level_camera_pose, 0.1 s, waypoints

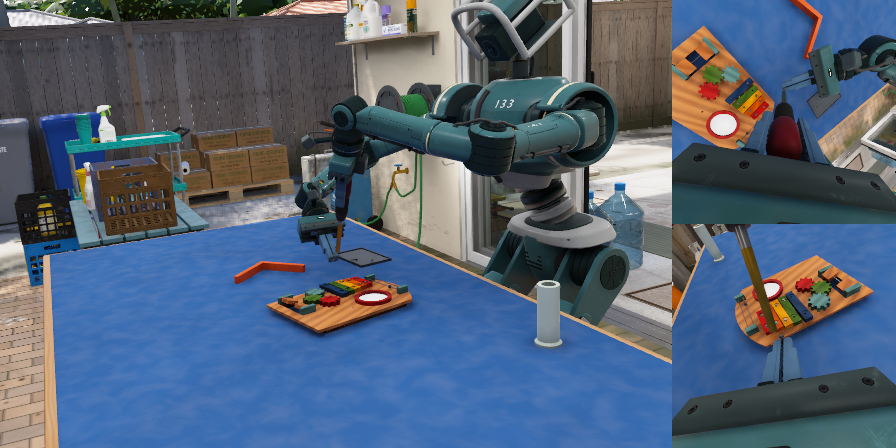R -41 451 1568, 26 56 -79, -95 0 -31, 2. L -5 291 1484, -13 90 41, 31 -36 88, 34. Base. Camera 520, -2 23 97, 100 7 0
R490613642526556421405500469002 L499573621487590541531464588034 B500500500

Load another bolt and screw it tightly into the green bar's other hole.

R490613642526556421405500469000 L497573621487590541531464588000 B500499500
